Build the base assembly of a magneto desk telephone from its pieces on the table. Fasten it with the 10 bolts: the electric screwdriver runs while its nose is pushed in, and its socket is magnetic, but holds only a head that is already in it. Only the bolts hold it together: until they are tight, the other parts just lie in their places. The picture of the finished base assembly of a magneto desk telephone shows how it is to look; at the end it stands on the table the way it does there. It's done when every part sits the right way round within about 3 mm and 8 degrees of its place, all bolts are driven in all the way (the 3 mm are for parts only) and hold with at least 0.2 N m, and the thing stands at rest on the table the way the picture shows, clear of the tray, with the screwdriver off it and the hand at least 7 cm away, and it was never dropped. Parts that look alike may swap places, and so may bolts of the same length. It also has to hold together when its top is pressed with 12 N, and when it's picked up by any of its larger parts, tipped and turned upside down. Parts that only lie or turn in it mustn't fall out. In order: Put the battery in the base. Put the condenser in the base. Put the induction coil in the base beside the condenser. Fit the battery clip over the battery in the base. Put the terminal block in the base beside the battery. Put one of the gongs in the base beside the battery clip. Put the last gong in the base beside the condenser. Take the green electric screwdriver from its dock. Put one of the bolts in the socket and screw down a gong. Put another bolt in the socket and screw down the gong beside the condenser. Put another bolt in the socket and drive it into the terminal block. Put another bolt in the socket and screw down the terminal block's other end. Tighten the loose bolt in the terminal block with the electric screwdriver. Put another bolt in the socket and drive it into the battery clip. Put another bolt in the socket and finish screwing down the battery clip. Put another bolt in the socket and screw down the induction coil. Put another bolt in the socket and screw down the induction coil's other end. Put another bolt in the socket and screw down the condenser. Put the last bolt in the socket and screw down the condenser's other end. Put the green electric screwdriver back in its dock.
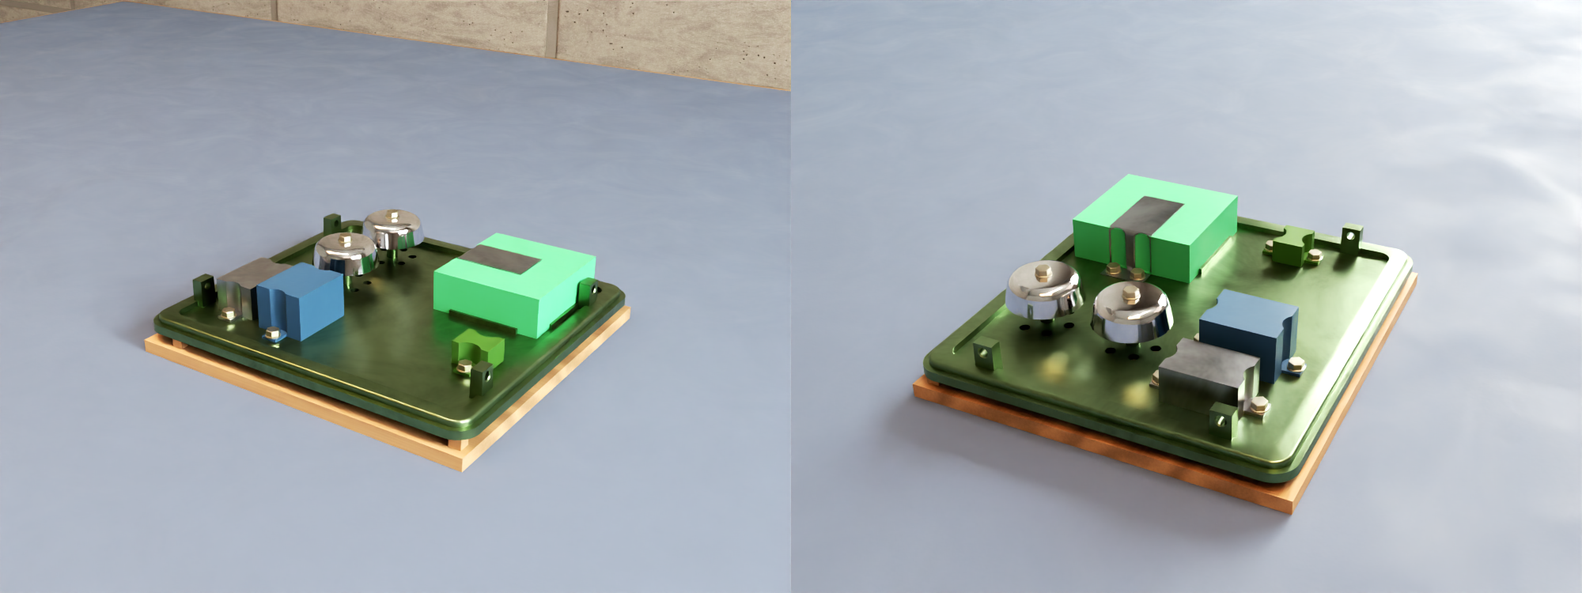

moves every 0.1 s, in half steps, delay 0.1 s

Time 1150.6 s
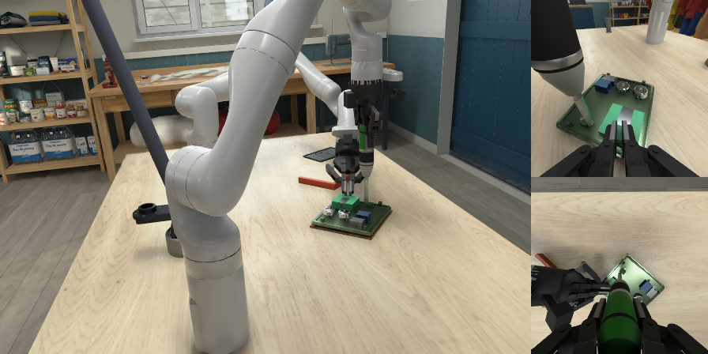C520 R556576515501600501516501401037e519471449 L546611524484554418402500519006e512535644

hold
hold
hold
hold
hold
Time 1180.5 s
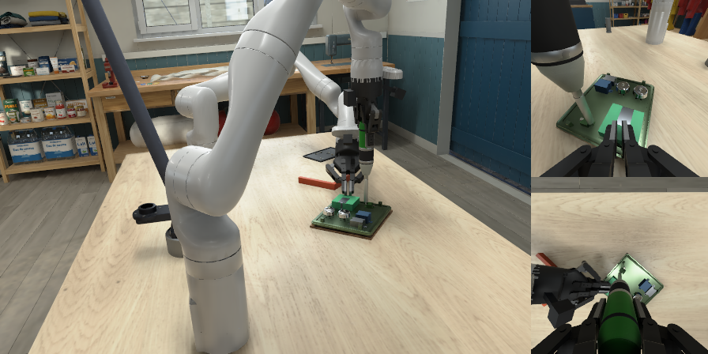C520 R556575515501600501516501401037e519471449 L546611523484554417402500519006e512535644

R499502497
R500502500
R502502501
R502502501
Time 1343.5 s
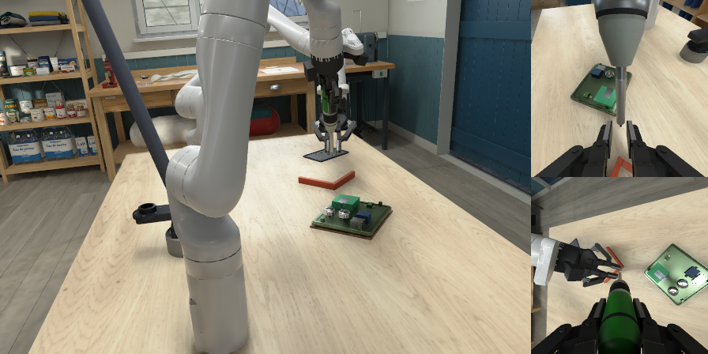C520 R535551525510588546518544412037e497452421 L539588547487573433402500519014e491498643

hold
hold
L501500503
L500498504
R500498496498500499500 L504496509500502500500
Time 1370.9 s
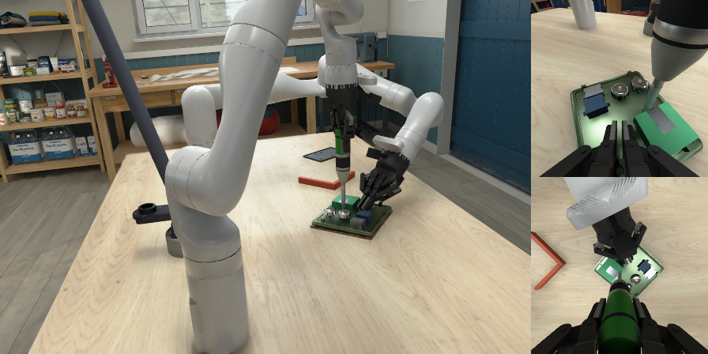C520 R540576511501600501516501401037e511464444 L553615507436564457444500583006e547542590

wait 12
R500500500
R498500499
R497500496
R497500496
R497500501
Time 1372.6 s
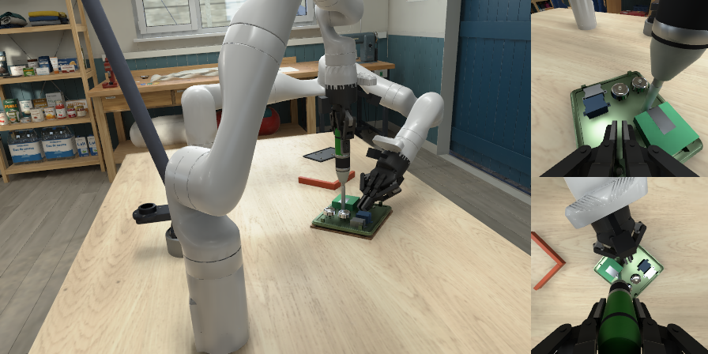C520 R540576510502600501516501401037e510464443 L553615507436564457444500583006e547542590

R498498504
R499498506
R503498504
R504500502
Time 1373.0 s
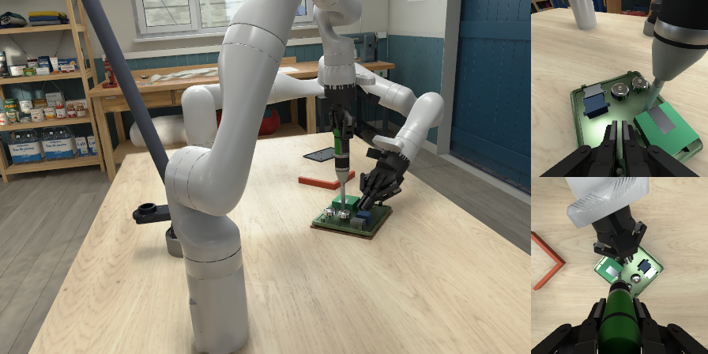C520 R540576511502600500516499401037e511465445 L553615507436564457444500583006e547542590

R505500498
R504500497
R502500496
R497500496
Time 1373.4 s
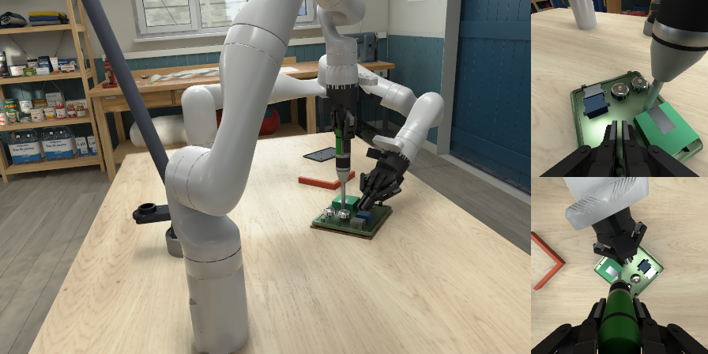C520 R540576511501600501516501401037e511464444 L553615507436564457444500583006e547542590

hold
R498500499
R497500501
R500500500
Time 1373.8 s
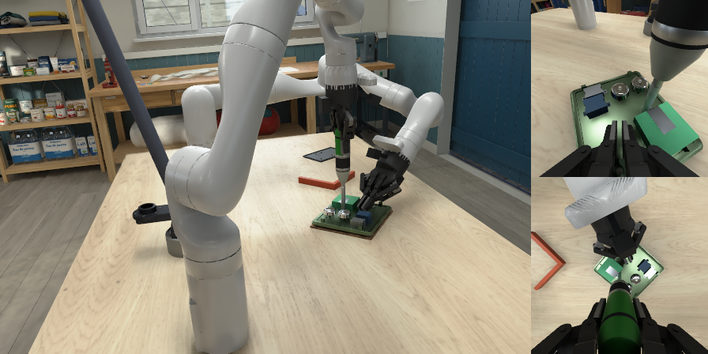C520 R540576510501600501516501401037e511464443 L553615507436564457444500583006e547542590

hold
hold
hold
R500500500
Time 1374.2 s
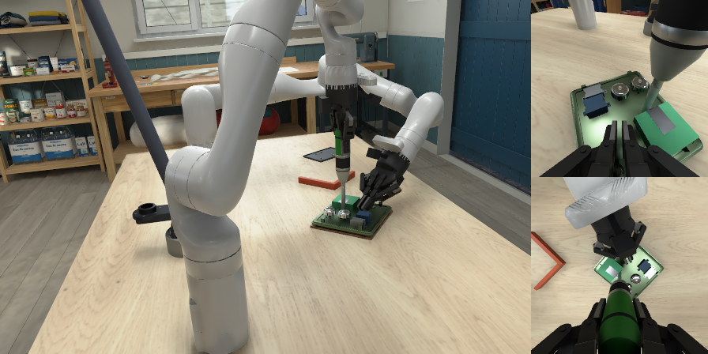C520 R540576511501600501516501401037e511464444 L553615507436564457444500583006e547542590

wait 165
R500502500
R502504501
R502508501
hold
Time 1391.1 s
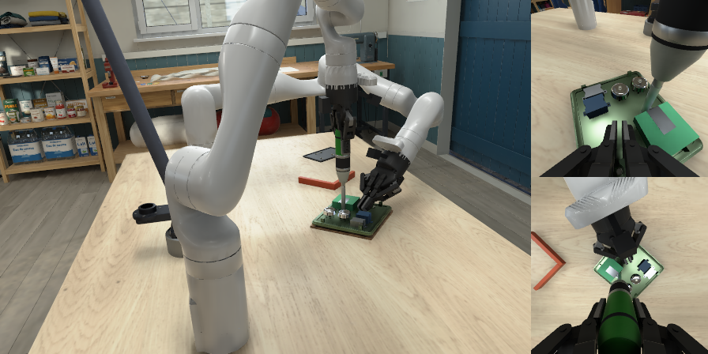C520 R540577511501600501516501401037e511464444 L553615507436564457444500583006e547542590

R500506500
R500506500
R500506500500500500500
hold
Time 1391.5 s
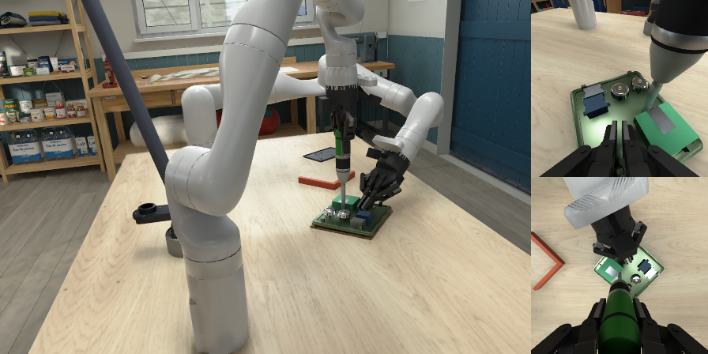C520 R540577511501600501516500401037e511465444 L553615507436564457444500583006e547542590

R500508500
hold
hold
hold
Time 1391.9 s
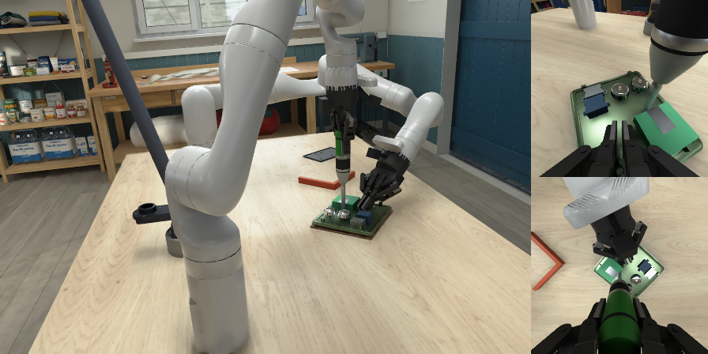C520 R540577511501600501516500401037e511465444 L553615507436564457444500583006e547542590

R501508498
hold
R500508500
hold
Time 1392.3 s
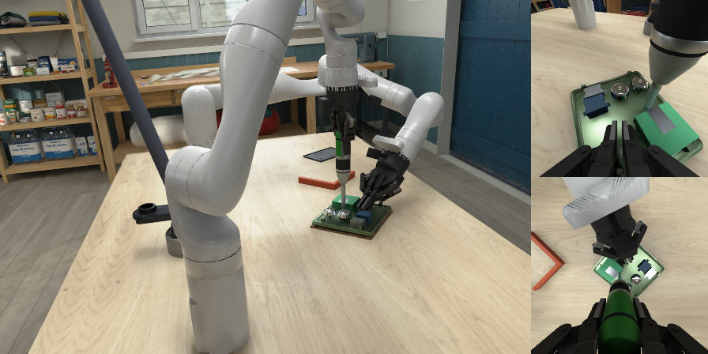C520 R540577511501600501516501401037e511465444 L553615507436564457444500583006e547542590

hold
R498508499
hold
hold
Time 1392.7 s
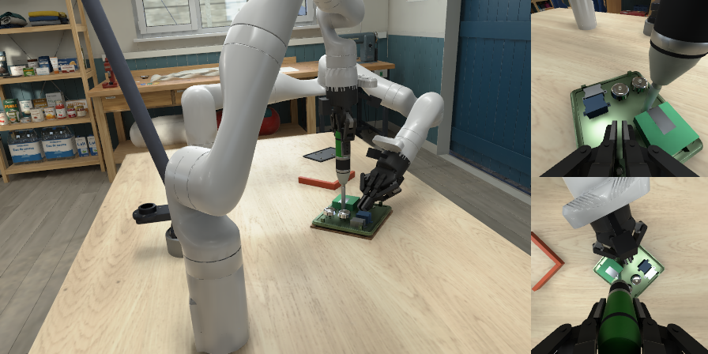C520 R540578511501600501516500401037e511465444 L553615507436564457444500583006e547542590

R501508498
hold
hold
hold
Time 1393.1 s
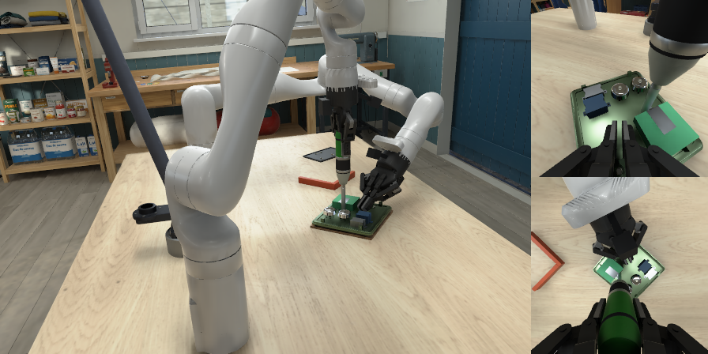C520 R540578511501600501516501401037e511465444 L553615507436564457444500583006e547542590

hold
hold
R500506500
hold
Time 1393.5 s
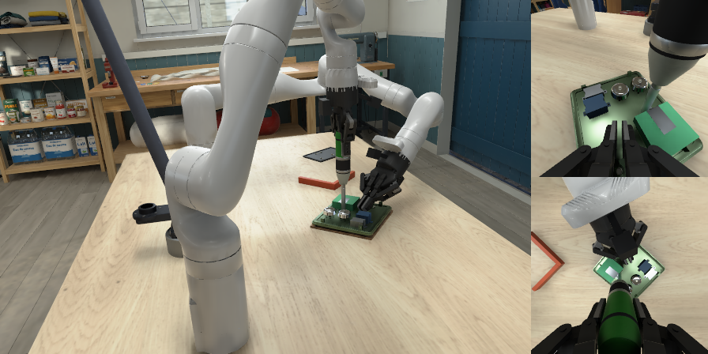C520 R540578511501600501516501401037e511465444 L553615507436564457444500583006e547542590

hold
hold
hold
hold
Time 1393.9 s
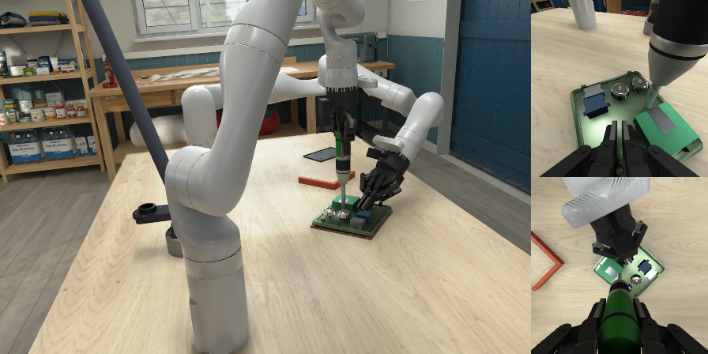C520 R540578511501600501516500401037e511465444 L553615507436564457444500583006e547542590

hold
R500504500
R500502500
R500500500
R499498502
hold
